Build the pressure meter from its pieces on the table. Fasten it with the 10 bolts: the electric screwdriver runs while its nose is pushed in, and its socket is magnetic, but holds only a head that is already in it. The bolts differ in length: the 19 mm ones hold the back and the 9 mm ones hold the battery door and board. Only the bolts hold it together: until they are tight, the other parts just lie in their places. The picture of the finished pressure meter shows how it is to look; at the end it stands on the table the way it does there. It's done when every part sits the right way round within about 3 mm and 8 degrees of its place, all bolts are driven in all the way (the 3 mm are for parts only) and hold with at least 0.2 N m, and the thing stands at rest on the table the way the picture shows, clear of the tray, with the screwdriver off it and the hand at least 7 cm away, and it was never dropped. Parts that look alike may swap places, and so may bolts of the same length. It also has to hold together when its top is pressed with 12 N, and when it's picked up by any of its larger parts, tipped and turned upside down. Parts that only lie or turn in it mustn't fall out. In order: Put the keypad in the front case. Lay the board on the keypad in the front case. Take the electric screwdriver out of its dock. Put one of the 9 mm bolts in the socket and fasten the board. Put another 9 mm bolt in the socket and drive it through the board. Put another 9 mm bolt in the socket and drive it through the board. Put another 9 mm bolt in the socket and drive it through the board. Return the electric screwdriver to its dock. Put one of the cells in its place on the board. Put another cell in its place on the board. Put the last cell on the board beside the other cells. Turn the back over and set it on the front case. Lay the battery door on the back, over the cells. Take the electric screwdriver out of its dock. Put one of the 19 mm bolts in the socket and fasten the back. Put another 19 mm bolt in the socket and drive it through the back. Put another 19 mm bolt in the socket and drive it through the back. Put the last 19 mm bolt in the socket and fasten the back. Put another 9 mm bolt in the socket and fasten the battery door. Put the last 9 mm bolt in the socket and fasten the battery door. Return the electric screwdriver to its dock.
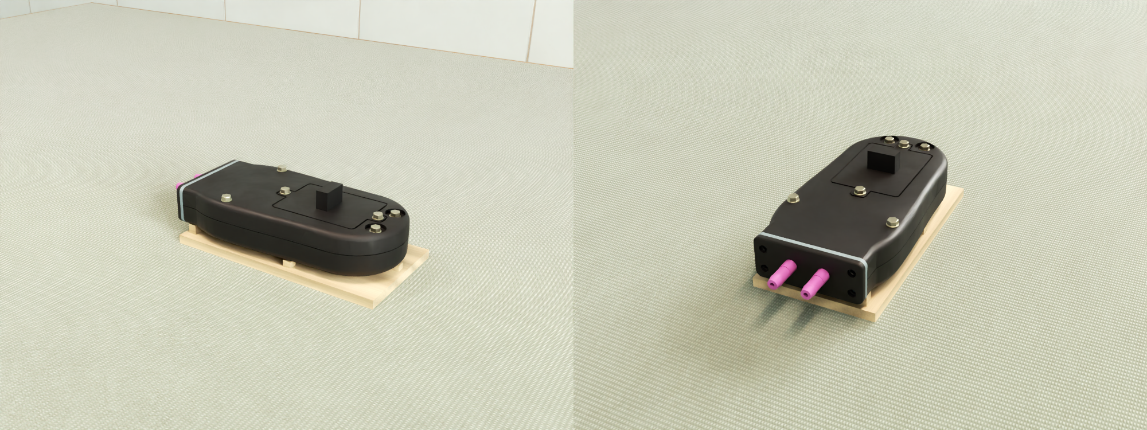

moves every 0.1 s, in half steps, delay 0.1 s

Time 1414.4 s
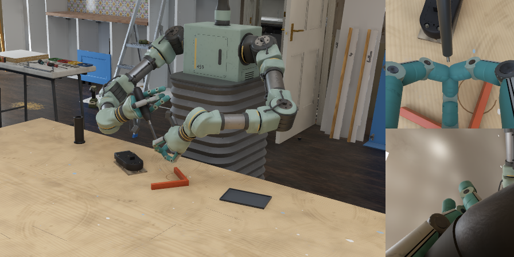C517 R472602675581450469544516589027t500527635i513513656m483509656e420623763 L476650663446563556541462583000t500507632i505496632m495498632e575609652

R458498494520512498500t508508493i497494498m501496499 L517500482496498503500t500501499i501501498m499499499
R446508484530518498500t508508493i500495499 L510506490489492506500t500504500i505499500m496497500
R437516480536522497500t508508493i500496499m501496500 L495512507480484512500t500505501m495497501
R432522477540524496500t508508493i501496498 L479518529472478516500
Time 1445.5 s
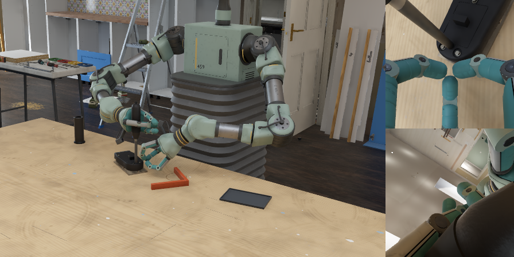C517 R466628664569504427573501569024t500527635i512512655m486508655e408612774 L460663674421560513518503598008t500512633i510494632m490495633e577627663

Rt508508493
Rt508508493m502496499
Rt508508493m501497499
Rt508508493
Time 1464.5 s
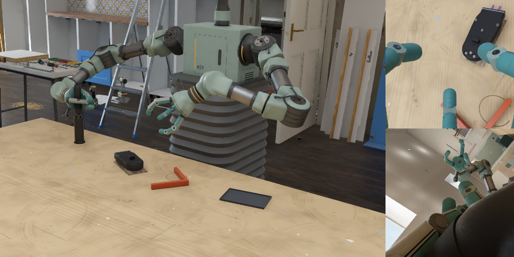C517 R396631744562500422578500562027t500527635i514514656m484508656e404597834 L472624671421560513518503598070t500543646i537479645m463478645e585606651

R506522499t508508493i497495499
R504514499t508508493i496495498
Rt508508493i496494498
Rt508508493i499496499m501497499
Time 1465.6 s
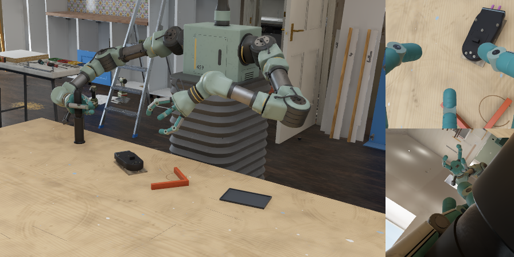C517 R397634744562500422578500562025t500519642i516516656m482512657e404599833 L472624671421560513518503598070t500543646i537479645m463478645e585606651

Rt500428514i541519496m453526493
R504498499t500413501i545522491m455525491
R504498499500500500500t500436491i530514491m472516491
Ri520509492m485509493
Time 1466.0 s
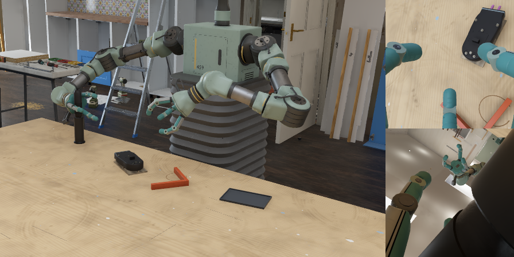C517 R397634744562500422578500562118t500437654i558536652m439535652e404599833 L472624671421560513518503598070t500543646i537479645m463478645e585606651

Rm493504496
Ri505502498
hold
hold
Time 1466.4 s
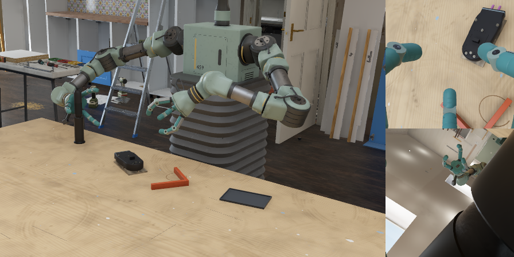C517 R397634744562500422578500562142t500418647i571541647m429541647e404599833 L472624671421560513518503598070t500543646i537479645m463478645e585606651

R496496509
R486496523
R472498542
R457498561
R444498578
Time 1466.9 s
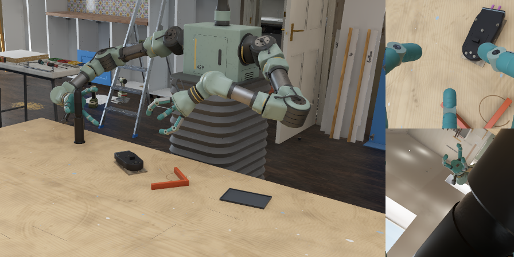C517 R394634747562500422578500562142t500418647i571541647m429541646e404598833 L472624671421560513518503598070t500543646i537479645m463478645e585606651

R434496588
R433496586
R440496581
R452496567
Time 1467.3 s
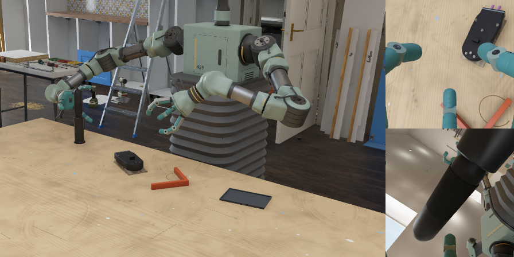C517 R384634760562500422578500562142t500418647i571541647m429541646e404600831 L472624671421560513518503598070t500543646i537479645m463478645e585606651

R463496552
R478496533
hold
R499496506
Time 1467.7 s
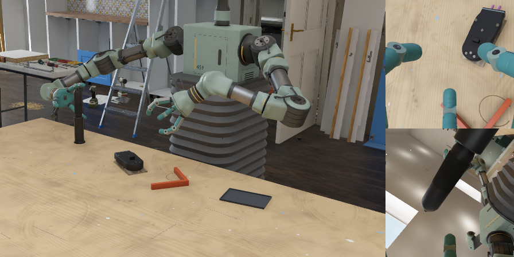C517 R378634768562500422578500562142t500418647i571541647m429541646e403602826 L472624671421560513518503598070t500543646i537479645m463478645e585606651

hold
hold
hold
hold
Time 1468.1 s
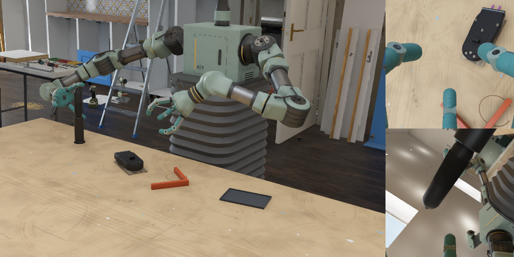C517 R377634768562500422578500562142t500418647i571541647m429541646e403602826 L472624671421560513518503598070t500543646i537479645m463478645e585606651

hold
hold
hold
hold
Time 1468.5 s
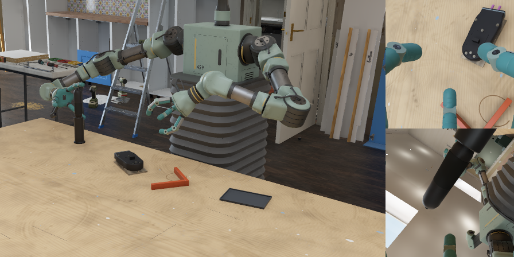C517 R377634768562500422578499562142t500418647i571541647m429541646e403602826 L472624671421560513518503598070t500543646i537479645m463478645e585606651

hold
hold
hold
hold
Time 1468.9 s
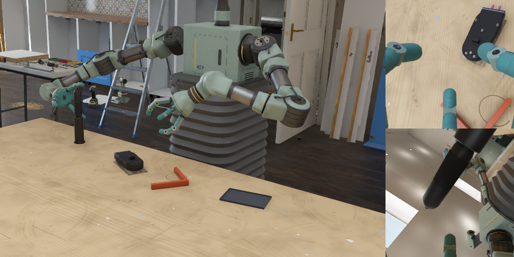C517 R377634768562500422578499562142t500418647i571541647m429541646e403602826 L472624671421560513518503598070t500543646i537479645m463478645e585606651

done
